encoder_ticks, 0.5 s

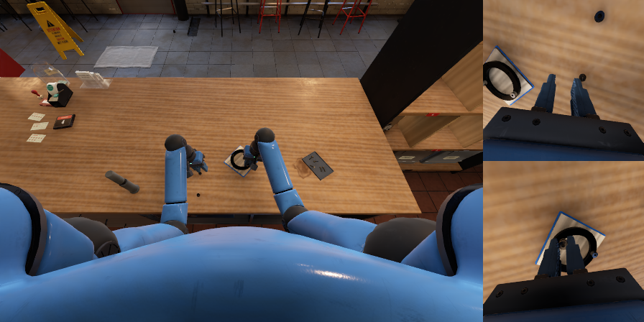R joints -17 12 91 14 -100 20, 488 -33 79, -1 25 -97, 0 97 25, 15. L joints 5 4 102 15 -107 0, 457 191 82, 0 -25 -97, 0 97 -25, 28. Torso joints 699. Base. Head 0 62. Camera 95 0 846, 47 0 -88, 0 -100 0
1854,2188,3086,2212,913,2277,15,2101,2096,3210,2221,828,2045,28,699,0,0,2048,2048,2754

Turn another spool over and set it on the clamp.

1780,2242,2960,2051,935,2315,10,2053,2102,3126,2050,913,2044,28,699,0,0,2048,2049,2755
